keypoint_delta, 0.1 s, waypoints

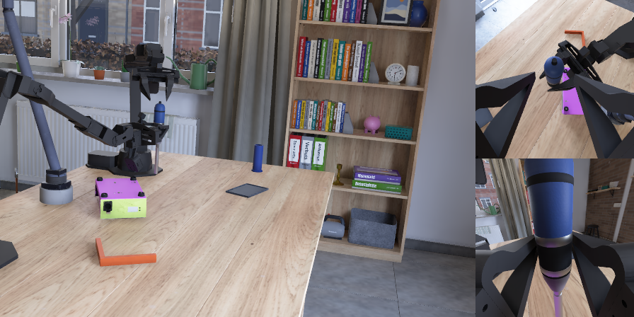R -216 285 1654, 60 -8 79, 80 1 -61, 34. L -236 196 1674, 21 71 -68, -96 0 -30, 50. Camera 1298, 2 22 98, 100 -7 0

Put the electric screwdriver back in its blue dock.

R499500499505500497497499503 L499499500501501500500502501
